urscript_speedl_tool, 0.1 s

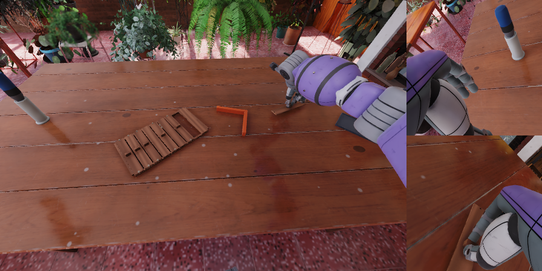R 373 440 541, 0 100 -1, 91 0 41, 0, tips 15 38 123, 16 57 124, 7 45 62, -10 43 56. L -659 229 199, 5 100 -1, 55 -4 -83, 58, tips 15 -10 124, 21 -83 125, 4 -83 125, -12 -84 122. Base. Head -18 50. Camera 476, 0 77 64, 100 0 0

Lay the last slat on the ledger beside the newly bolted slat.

speedl(in_tool([-0.001, 0.003, -0.029, 0.00, 0.00, 0.00]), a=5) # right
rq_move(255) # right
set_thumb([0.000, 0.000, 0.000]) # right
set_index([0.000, 0.000, 0.000]) # right
set_middle([0.000, 0.000, 0.000]) # right
set_ring([0.000, 0.000, 0.000]) # right
speedl(in_tool([0.000, 0.000, 0.000, 0.00, 0.00, 0.00]), a=5) # left
rq_move(102) # left
set_thumb([0.000, 0.000, 0.000]) # left
set_index([0.000, 0.000, 0.000]) # left
set_middle([0.000, 0.000, 0.000]) # left
set_ring([0.000, 0.000, 0.000]) # left
set_base([0.000, 0.000, 0.00])
set_head([0.00, 0.00])
